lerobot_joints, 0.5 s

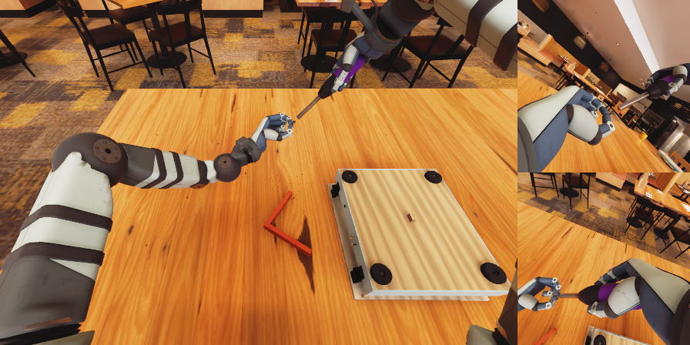R joints 139 21 49 62 57 -42 -15, 610 -164 296, -13 46 -88, 94 -22 -26, 24, tips 6 11 104, 17 48 106, 4 47 106, -11 40 102. L joints 103 11 32 84 -58 27 11, 593 -90 191, 4 -99 13, -99 -6 -15, 0, tips 15 -34 90, 16 -44 92, 6 -37 57, -8 -35 51. Torso joints 587. Base. Head 0 50. Camera 133 -1 556, 64 0 -77, 0 -100 0
{"right_j1.pos": 138.8, "right_j2.pos": 20.7, "right_j3.pos": 49.1, "right_j4.pos": 62.0, "right_j5.pos": 57.3, "right_j6.pos": -41.7, "right_j7.pos": -14.9, "right_grip.pos": 30, "right_thumb_x.pos": 6.0, "right_thumb_y.pos": 10.7, "right_thumb_z.pos": 104.4, "right_index_x.pos": 17.2, "right_index_y.pos": 47.7, "right_index_z.pos": 105.8, "right_middle_x.pos": 4.4, "right_middle_y.pos": 47.4, "right_middle_z.pos": 106.4, "right_ring_x.pos": -10.5, "right_ring_y.pos": 39.5, "right_ring_z.pos": 102.0, "left_j1.pos": 103.1, "left_j2.pos": 10.6, "left_j3.pos": 32.4, "left_j4.pos": 84.2, "left_j5.pos": -57.9, "left_j6.pos": 27.2, "left_j7.pos": 11.4, "left_grip.pos": 0, "left_thumb_x.pos": 14.8, "left_thumb_y.pos": -33.9, "left_thumb_z.pos": 90.3, "left_index_x.pos": 16.0, "left_index_y.pos": -44.0, "left_index_z.pos": 91.6, "left_middle_x.pos": 5.6, "left_middle_y.pos": -37.0, "left_middle_z.pos": 57.3, "left_ring_x.pos": -8.1, "left_ring_y.pos": -34.9, "left_ring_z.pos": 50.5, "t1.pos": 587.2, "forward.pos": 0.0, "left.pos": 0.0, "turn_left.pos": 0.0, "pan.pos": 0.0, "tilt.pos": 50.0}

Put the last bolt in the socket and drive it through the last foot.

{"right_j1.pos": 138.7, "right_j2.pos": 21.1, "right_j3.pos": 49.7, "right_j4.pos": 63.0, "right_j5.pos": 57.2, "right_j6.pos": -40.8, "right_j7.pos": -14.3, "right_grip.pos": 11, "right_thumb_x.pos": 10.4, "right_thumb_y.pos": 35.6, "right_thumb_z.pos": 100.3, "right_index_x.pos": 16.6, "right_index_y.pos": 34.7, "right_index_z.pos": 100.3, "right_middle_x.pos": 4.4, "right_middle_y.pos": 37.7, "right_middle_z.pos": 101.8, "right_ring_x.pos": -10.5, "right_ring_y.pos": 39.9, "right_ring_z.pos": 102.0, "left_j1.pos": 103.2, "left_j2.pos": 10.4, "left_j3.pos": 32.5, "left_j4.pos": 84.1, "left_j5.pos": -57.8, "left_j6.pos": 27.5, "left_j7.pos": 11.2, "left_grip.pos": 0, "left_thumb_x.pos": 14.9, "left_thumb_y.pos": -36.5, "left_thumb_z.pos": 89.1, "left_index_x.pos": 16.6, "left_index_y.pos": -42.0, "left_index_z.pos": 89.9, "left_middle_x.pos": 5.6, "left_middle_y.pos": -37.1, "left_middle_z.pos": 57.2, "left_ring_x.pos": -8.1, "left_ring_y.pos": -34.9, "left_ring_z.pos": 50.5, "t1.pos": 587.3, "forward.pos": -0.1, "left.pos": 0.0, "turn_left.pos": 0.0, "pan.pos": 0.0, "tilt.pos": 50.0}
